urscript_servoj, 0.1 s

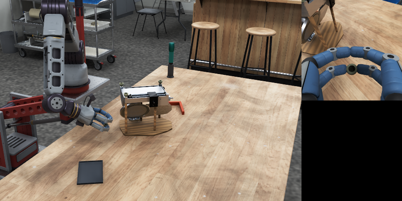R joints 62 46 108 62 72 -64, 697 -317 129, 62 63 -47, 71 -70 0, 0, tips 18 -8 131, 18 4 131, -18 16 130, -18 -16 130. Torso joints 380. Base. Camera 1390 -1491 825, -36 84 -40, 91 41 2
servoj([1.0871, 0.7979, 1.8797, 1.0773, 1.2612, -1.1108])
rq_move(255)
set_thumb([0.018, -0.008, 0.131])
set_index([0.018, 0.004, 0.131])
set_middle([-0.018, 0.016, 0.130])
set_ring([-0.018, -0.016, 0.130])
set_torso([0.380])
set_base([0.000, 0.000, 0.0000])

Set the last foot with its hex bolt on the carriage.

servoj([1.0480, 0.7654, 1.8603, 1.0282, 1.3176, -1.0718])
rq_move(254)
set_thumb([0.018, -0.005, 0.129])
set_index([0.018, 0.000, 0.128])
set_middle([-0.018, 0.012, 0.129])
set_ring([-0.018, -0.012, 0.129])
set_base([0.000, 0.000, -0.0001])
